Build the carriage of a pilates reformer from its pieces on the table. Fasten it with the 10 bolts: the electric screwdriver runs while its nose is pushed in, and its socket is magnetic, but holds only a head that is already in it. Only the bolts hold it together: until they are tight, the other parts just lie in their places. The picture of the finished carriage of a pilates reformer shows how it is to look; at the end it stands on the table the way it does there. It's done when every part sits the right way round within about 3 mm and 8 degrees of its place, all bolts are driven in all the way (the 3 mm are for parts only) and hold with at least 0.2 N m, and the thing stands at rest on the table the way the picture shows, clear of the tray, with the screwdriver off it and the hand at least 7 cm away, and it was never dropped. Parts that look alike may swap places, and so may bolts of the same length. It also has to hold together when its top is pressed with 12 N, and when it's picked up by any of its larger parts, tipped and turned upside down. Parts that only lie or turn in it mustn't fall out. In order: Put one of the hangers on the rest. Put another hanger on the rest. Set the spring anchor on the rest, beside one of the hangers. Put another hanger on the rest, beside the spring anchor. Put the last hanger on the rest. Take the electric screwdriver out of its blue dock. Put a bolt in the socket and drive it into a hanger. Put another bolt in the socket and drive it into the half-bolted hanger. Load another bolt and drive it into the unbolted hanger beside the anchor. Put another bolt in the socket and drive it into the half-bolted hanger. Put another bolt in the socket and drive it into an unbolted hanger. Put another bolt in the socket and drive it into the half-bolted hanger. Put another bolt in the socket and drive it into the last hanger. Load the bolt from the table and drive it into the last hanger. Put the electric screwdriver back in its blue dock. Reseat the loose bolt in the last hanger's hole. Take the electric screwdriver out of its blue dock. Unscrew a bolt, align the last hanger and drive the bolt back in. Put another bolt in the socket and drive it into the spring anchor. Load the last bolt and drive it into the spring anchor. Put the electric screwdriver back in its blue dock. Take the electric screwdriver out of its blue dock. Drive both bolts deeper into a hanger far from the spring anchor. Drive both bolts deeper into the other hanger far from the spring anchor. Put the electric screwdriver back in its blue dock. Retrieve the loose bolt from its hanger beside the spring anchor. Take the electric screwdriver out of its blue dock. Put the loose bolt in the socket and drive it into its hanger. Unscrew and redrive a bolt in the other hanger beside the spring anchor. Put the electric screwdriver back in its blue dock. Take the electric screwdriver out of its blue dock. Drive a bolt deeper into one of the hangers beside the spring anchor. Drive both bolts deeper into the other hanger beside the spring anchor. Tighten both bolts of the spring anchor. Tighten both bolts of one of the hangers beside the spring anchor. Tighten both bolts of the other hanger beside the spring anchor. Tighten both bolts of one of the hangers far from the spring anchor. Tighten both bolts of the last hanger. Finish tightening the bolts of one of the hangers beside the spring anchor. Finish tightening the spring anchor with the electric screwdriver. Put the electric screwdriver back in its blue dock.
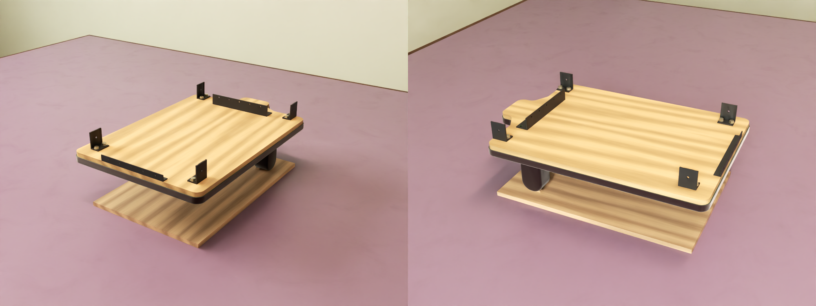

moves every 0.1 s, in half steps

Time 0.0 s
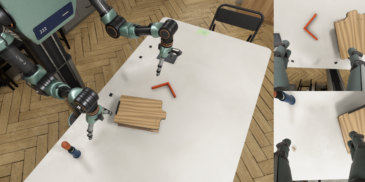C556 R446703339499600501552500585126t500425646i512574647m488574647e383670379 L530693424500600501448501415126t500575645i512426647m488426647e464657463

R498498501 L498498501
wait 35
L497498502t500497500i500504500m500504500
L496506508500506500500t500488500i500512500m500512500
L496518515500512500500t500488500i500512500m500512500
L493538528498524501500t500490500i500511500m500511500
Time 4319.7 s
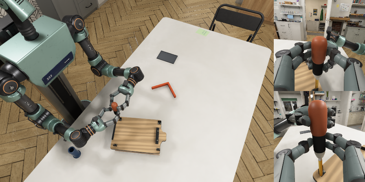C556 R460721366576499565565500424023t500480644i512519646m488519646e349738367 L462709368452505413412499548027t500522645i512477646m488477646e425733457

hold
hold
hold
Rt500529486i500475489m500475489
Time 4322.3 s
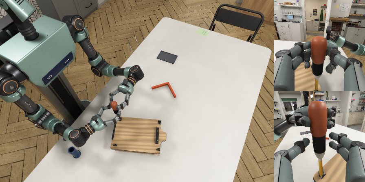C556 R460718366576499565565501424043t500469645i512529647m488529647e349738367 L462706368452505413413499548027t500521645i512477646m488477646e426732456

Li500528489
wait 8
Lt500468484
hold
hold
hold
hold
hold
hold
R497498502
hold
R497500502
R502500499 L506498501
R508502497t500504500i500496500m500496500 L512498499
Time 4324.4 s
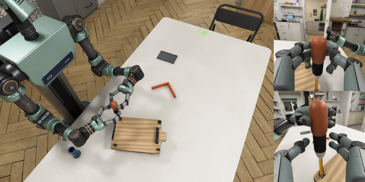C556 R460718366576499565565501424043t500469645i512529647m488529647e349738367 L462706368451504413413499549027t500521645i512477646m488477646e426732456

R515500497i500495500m500495500 L516498498
R514502499t500504500i500495500m500495500 L513498498
R507498500t500504500i500495500m500495500 L507498500
Rt500504500i500495500m500495500
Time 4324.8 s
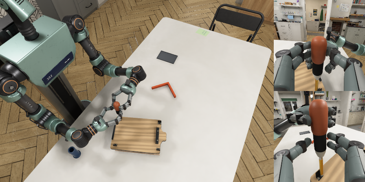C556 R463719366576499565565501424033t500474645i512524647m488524647e352737366 L465707367451504413413499549027t500521645i512477646m488477646e429731456

Rt500504500i500495500m500495500
R498498501t500504500i500495500m500495500
Rt500504500i500501500m500501500
Rt500501500i500498499m500499499
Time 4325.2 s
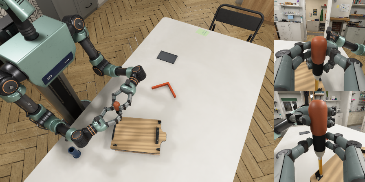C556 R463719365576499565565501424027t500478645i512522647m488521647e352737366 L465707367452505413413499548027t500521645i512477646m488477646e429731456

Rt500512495i500489496m500489496 L498498501
Rt500524489i500478492m500478492
Rt500532483i500472488m500472488
hold
Rm500474489
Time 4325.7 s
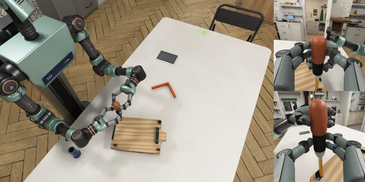C556 R463719365576499565565501424023t500480644i512520646m488519646e352737366 L465707367452504413413499548027t500521645i512477646m488477646e429731456

hold
hold
hold
hold
hold
Li500528488
hold
hold
hold
hold
hold
hold
hold
hold
hold
hold
hold
hold
hold
hold
hold
hold
hold
Lm500528488
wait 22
R498500501 L500498503
L500500503t500469484
R498502501
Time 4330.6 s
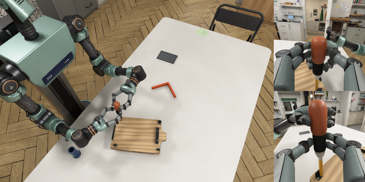C556 R464719366576500565565501424023t500480644i512520646m488520646e352737366 L465707368452504413412499548027t500521645i512477646m488477646e429731457

R498502501 L498502501
R498502501 L498502501
R497502500 L498502501
R497502500 L498502501
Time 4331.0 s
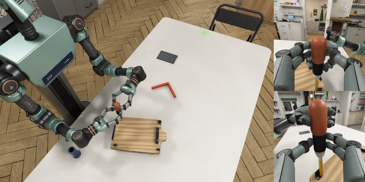C556 R464720365576500565565501424023t500480644i512520646m488520646e352737366 L466708367452504413412499548027t500521645i512477646m488477646e429731457

R496502501 L498502501
R497502502 L497502502
R497502502 L497502502
R498506501 L498506501
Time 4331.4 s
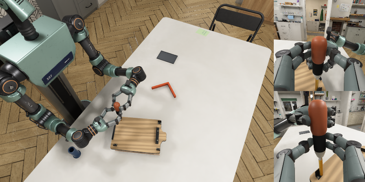C556 R463721366576499565565501424023t500480644i512520646m488520646e352737366 L465709368452504413412499548027t500521645i512477646m488477646e428731457

R498510501 L501510502
R500512500 L500512503
R500510500 L500512503
L498508501
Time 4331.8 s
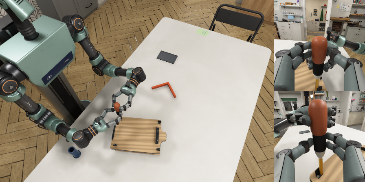C556 R463722366576499565565501424023t500480644i512520646m488520646e352737367 L465710368452504412412499548028t500522645i512477646m488478646e428731457

R499500498 L500500500t500467484i500527489m500527489
R499496498 L498496501
R499494498m500473488 L498492501
R498494501
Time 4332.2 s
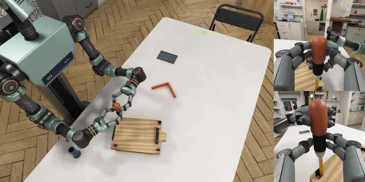C556 R463722366576500565565501424023t500480644i512520646m488520646e352737367 L466710367452505413412499548027t500522645i512477646m488477646e428731457

R498494501
L497494502
Ri500473488
hold
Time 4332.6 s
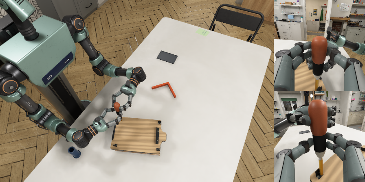C556 R463722366576499565565501424023t500480644i512520646m488520646e352737367 L465709367452505413412499548027t500522645i512477646m488477646e428731457

Rt500530485
hold
hold
hold
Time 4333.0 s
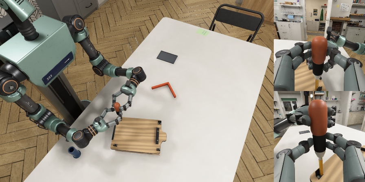C556 R463722366576499565565501424023t500480644i512520646m488520646e352737367 L465709367452505413412499548027t500522645i512477646m488477646e428731457

hold
Rt500526488i500477491m500477491
R500498500500494500500t500511496i500490497m500490497 L498496501500496500500
R500496500500488500500t500499500i500501500m500501500 L497496502500490500500
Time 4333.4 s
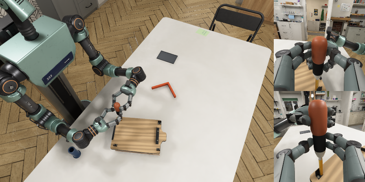C556 R464722366574499567567501426024t500479644i512520646m488520646e352737366 L466709367453505412412499547027t500522645i512477646m488477646e428732457

R500496500500490500500t500498500i500502500m500502500 L497494502500490500500
R498496501t500498500i500503500m500503500
Rt500497500i500504500m500504500 L497494500500498500500
R497496502t500492500i500508500m500508500
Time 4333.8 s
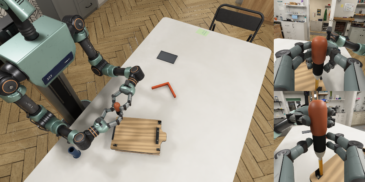C556 R464721366572500569569501428031t500476645i512524647m488524647e354737364 L465709367457505410410498543027t500522645i512477646m488477646e426733458

R498494501t500492501 L498494501
Rt500495501 L497492502
R498494501
L497492502
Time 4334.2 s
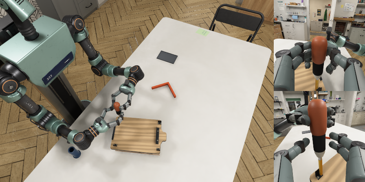C556 R464720366572499569569501428044t500469645i512530647m488530647e354737364 L465708367457505410410499543027t500522645i512477646m488477646e426733458

R498494501 L498494501
R498494501 L498494501
R498492501500502500500 L498494501500504500500
R497492502500506500500 L500492503500506500500
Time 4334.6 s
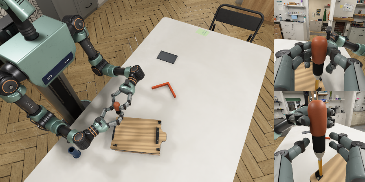C556 R464719365573500569569501427044t500469646i512530647m488530647e354737364 L465708367455505411411499545027t500522645i512477646m488477646e426732458

R497492502500508500500 L501490502499508498500
R497492502500508500500 L500490500499508498500t500467483
R498494501500506500500 L498492501500506500500
R498496501
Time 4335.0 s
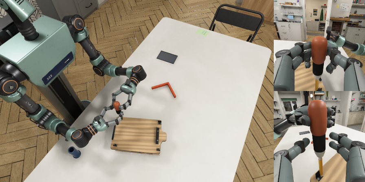C556 R464719365576500565565501424044t500469646i512530647m488530647e352737366 L466706368451505413413499549027t500522645i512477646m488477646e429731456

L498496501
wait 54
R498498504 Lm500527490
R494498505 L494498502
R488500504 L488498501
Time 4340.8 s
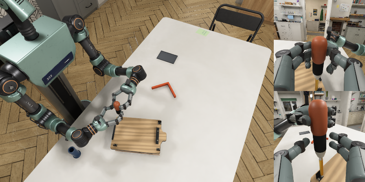C556 R463719366576500565565501424044t500469646i512530647m488530647e352737367 L465706368451505413413499549028t500522645i512477646m488477646e429731456

R483500500t500505500i500495500m500495500 L484498502m500527489
R482500499 L481500501
R484500499t500505500i500495500m500495500 L484500502
Rt500505500i500495500m500495500
